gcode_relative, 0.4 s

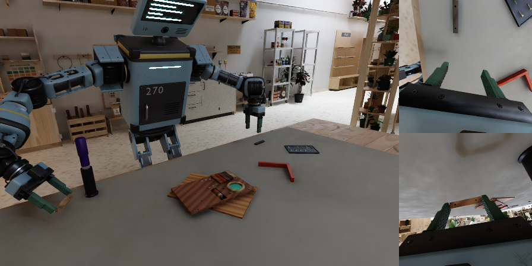R 493 -539 88, 41 58 -71, -82 57 0, 71. L 425 342 122, 0 0 -100, 100 -8 0, 74. Base. Camera 1205 -494 472, -80 51 -31, 55 83 -3

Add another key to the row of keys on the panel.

T1 G91 G1 X0.0 Y0.0 Z0.0 A0.0 B0.0 C0.0 S60.3
M100 (base) -8.1 6.5 0.0
